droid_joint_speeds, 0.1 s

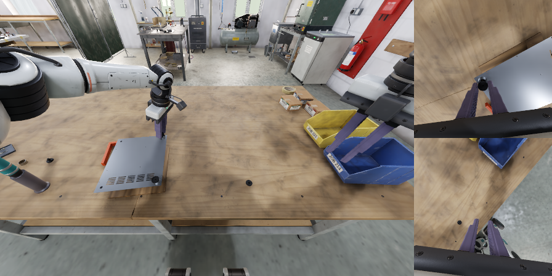R joints 113 71 -90 116 -73 106 -73, 369 -331 267, 0 -1 -100, -87 -50 0, 24. L joints 103 14 -124 59 -76 78 -65, 606 207 112, 6 24 -97, -97 26 1, 26. Torso joints 323. Base. Head 0 45. Camera 151 0 535, 71 0 -71, 0 -100 0

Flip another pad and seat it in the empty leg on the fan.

[0.00, 0.00, 0.00, 0.00, 0.00, 0.00, 0.00, 0.81, -0.03, 0.00, -0.01, -0.01, -0.01, -0.02, 0.01, 0.84, 0.000, 0.000, 0.000, 0.00, 0.00, 0.00]
